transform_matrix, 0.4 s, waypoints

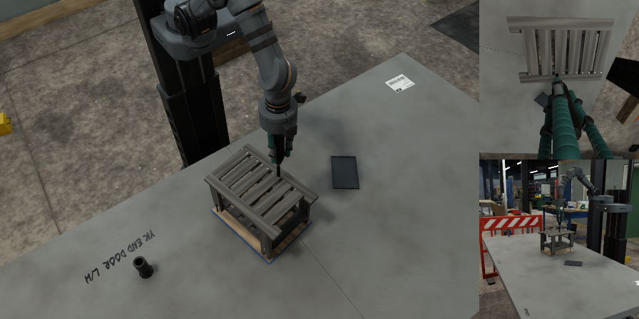R 604 -15 335, 0 0 -100, -59 -81 0, 37. Base. Camera 1176 -417 1242, -54 26 -80, 53 84 -8
matrix: 0.809 -0.588 0.003 0.604 -0.588 -0.809 0.000 -0.015 0.003 -0.002 -1.000 0.335; gripper: 0.037
base: 0.000 0.000 0.000

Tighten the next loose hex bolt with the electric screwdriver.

matrix: 0.809 -0.588 0.004 0.604 -0.588 -0.809 0.000 -0.015 0.003 -0.003 -1.000 0.327; gripper: 0.020
